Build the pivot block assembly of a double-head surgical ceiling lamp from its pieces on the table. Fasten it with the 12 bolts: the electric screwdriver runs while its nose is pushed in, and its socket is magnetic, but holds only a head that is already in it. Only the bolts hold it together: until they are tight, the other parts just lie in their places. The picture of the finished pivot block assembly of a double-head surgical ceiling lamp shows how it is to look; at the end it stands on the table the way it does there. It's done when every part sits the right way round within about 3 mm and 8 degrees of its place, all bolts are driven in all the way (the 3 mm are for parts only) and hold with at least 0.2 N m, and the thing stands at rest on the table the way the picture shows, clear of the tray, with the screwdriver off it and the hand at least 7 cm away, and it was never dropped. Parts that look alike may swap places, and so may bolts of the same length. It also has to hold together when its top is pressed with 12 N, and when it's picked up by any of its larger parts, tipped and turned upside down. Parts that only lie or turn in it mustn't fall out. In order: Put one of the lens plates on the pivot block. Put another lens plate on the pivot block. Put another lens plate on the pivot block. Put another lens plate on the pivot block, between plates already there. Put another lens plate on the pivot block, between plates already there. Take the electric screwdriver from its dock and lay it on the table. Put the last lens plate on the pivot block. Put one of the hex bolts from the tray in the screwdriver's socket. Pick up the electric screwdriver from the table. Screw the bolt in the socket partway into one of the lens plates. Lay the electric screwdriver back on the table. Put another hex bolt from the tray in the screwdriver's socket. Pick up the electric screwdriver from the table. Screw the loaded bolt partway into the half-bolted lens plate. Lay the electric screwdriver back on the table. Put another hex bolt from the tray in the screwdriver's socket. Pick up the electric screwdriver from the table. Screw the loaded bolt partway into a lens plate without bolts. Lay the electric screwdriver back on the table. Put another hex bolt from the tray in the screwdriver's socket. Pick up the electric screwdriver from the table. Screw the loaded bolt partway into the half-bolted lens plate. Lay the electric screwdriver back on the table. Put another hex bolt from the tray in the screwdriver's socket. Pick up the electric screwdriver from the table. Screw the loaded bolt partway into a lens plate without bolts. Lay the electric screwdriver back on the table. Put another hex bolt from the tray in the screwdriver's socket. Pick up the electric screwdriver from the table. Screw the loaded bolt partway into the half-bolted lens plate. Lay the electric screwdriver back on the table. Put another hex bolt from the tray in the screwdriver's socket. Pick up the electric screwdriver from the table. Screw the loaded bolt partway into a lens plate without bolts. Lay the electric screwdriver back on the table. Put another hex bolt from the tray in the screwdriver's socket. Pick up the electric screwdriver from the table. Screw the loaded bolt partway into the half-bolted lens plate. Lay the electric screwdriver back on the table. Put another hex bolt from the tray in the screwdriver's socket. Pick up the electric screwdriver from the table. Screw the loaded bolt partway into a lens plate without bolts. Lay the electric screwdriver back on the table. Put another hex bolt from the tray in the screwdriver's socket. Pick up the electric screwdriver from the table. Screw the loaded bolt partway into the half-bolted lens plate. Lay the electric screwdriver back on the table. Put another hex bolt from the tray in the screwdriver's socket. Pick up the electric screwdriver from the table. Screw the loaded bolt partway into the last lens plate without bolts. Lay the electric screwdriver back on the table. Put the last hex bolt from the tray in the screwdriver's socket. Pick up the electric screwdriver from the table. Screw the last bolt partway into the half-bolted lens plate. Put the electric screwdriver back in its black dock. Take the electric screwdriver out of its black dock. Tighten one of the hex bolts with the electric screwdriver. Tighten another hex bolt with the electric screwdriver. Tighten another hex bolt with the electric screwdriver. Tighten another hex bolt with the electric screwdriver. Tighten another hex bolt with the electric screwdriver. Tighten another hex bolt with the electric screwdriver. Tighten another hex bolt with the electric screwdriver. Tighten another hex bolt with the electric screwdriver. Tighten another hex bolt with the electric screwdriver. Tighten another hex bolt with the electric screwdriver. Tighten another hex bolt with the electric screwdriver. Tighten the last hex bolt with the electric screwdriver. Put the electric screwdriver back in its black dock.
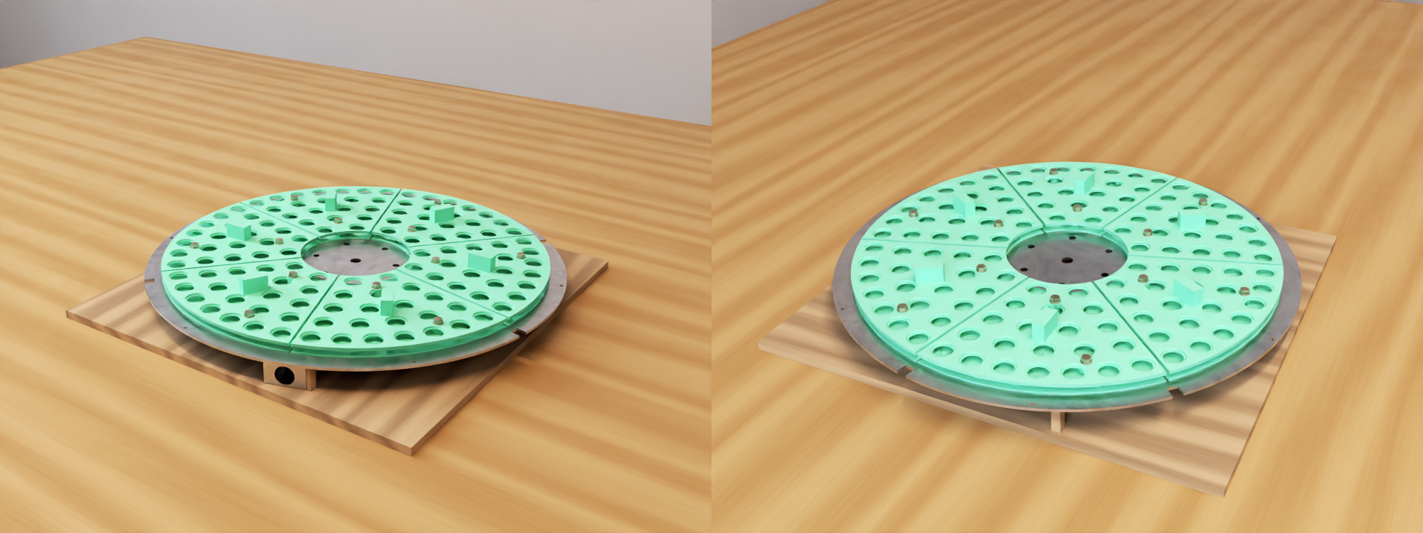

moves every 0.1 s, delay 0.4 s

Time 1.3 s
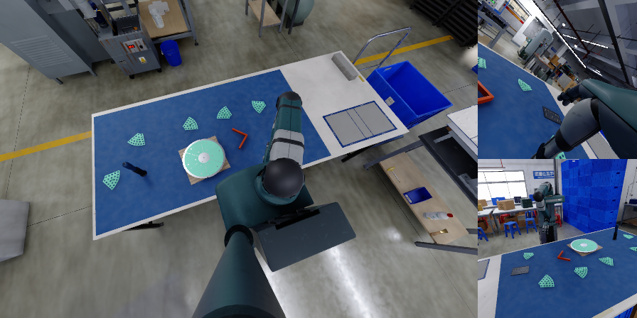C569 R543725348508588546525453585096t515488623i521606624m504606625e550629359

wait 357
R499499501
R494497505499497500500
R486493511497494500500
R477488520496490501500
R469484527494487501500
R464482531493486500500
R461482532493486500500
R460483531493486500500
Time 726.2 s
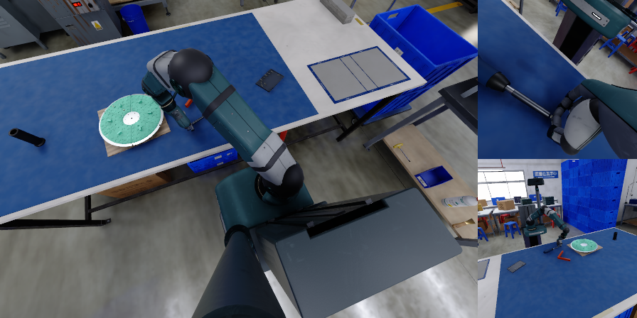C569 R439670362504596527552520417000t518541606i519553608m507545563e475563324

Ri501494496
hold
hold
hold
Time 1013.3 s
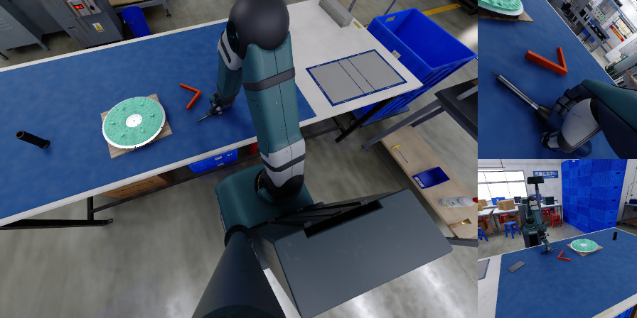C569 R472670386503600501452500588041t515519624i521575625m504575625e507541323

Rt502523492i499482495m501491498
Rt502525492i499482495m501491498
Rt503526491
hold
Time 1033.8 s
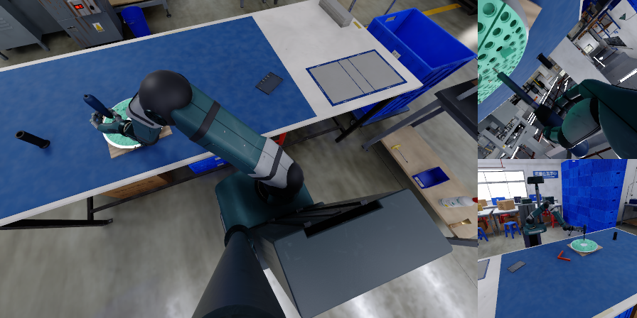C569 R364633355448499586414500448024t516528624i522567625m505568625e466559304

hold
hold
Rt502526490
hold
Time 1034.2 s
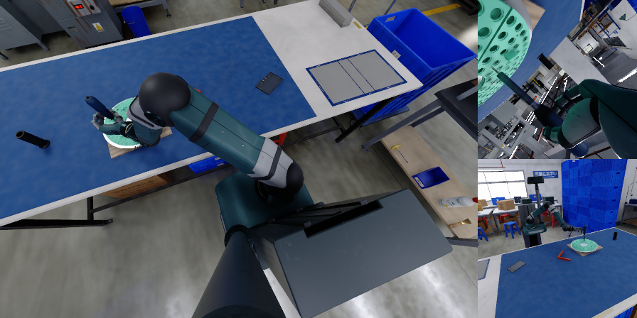C569 R364634355448498586414500448024t516528624i522567625m505568625e465561304

hold
Ri498482494
hold
hold
hold
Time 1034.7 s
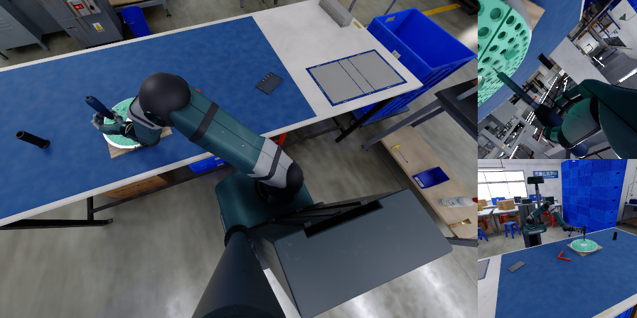C569 R364634355448498586414500448024t516528624i522567625m505568625e465561304

hold
hold
Rt501526490
hold
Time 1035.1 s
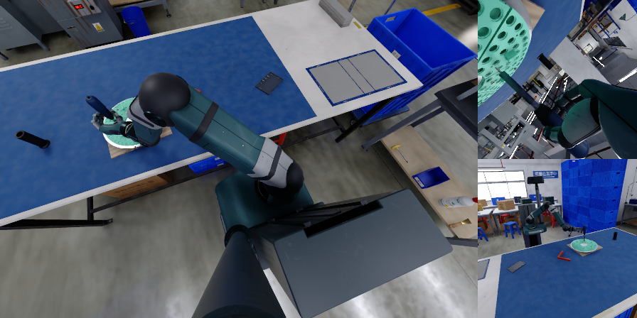C569 R364634355448498586414500448024t517529623i520567625m505567625e465561304

hold
Ri500482494
hold
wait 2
Rt500526490
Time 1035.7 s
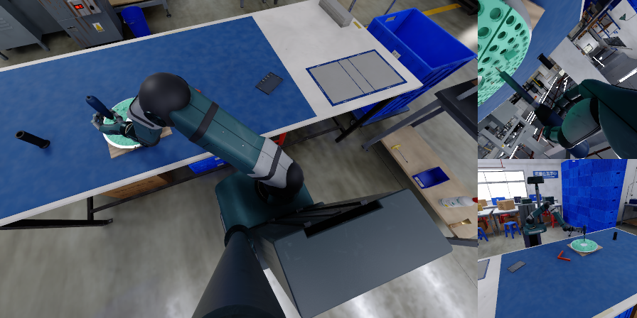C569 R364634355448498586414500448024t517529623i520567625m505567625e465561304

hold
hold
Rm500491497
hold
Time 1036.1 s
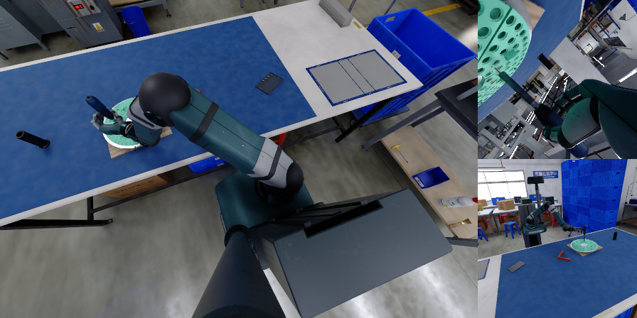C569 R364634355448498586414500448024t517529623i521567625m505568625e465561304

hold
hold
hold
hold
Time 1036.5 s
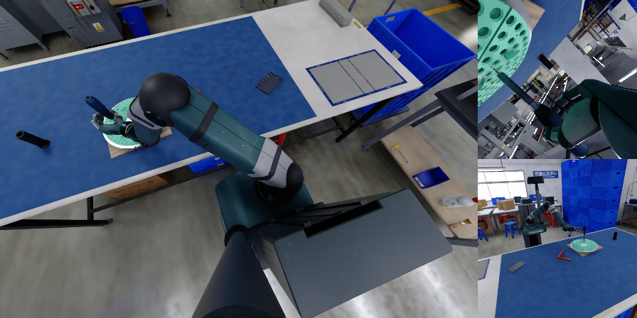C569 R364634355448498586414500448024t516529623i521567625m504568625e465561304

hold
hold
hold
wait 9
R501499500
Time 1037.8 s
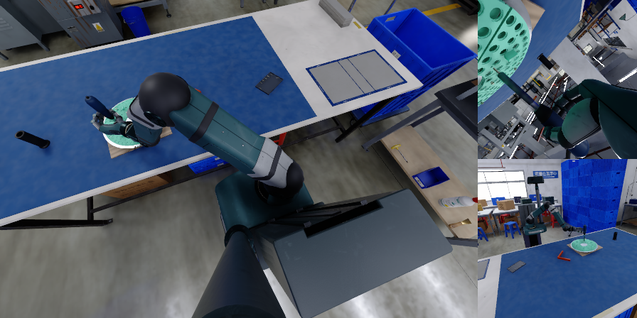C569 R364634355448498586414500448024t516529623i521567625m504568625e465561304

R502499499
R503499499
R503499500
hold
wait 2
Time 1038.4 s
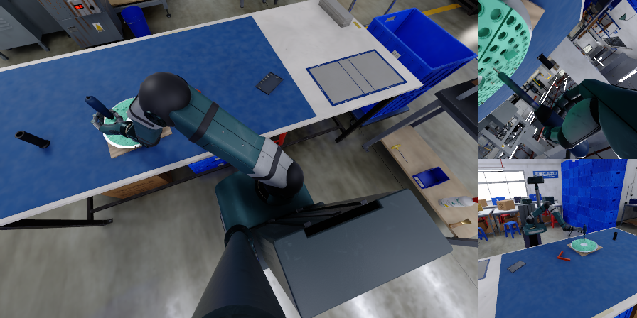C569 R364634354448498586414500448024t516529623i521567625m504568625e466561304

hold
hold
hold
hold
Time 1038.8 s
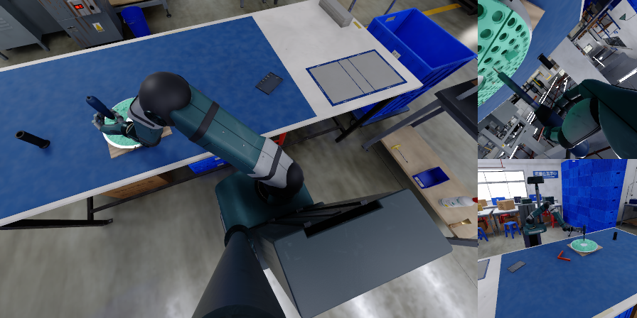C569 R365634354448498586414500448024t516529623i521567625m504568625e466560304

hold
hold
hold
hold
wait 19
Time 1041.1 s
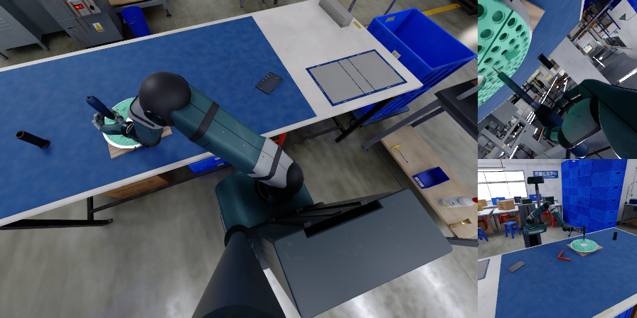C569 R365634354448498586414500448024t516529623i521567625m504568625e466560304

hold
hold
hold
hold
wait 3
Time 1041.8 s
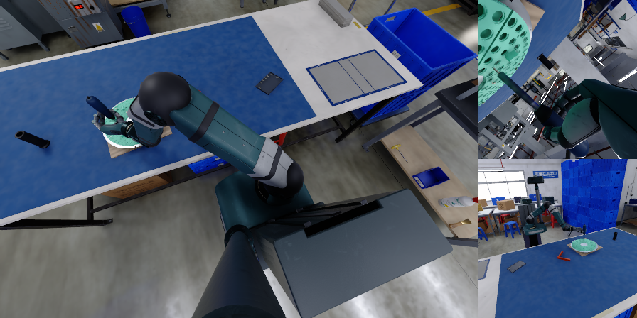C569 R365634354448498586414500448024t516529623i521567625m504568625e466560304

hold
hold
hold
hold
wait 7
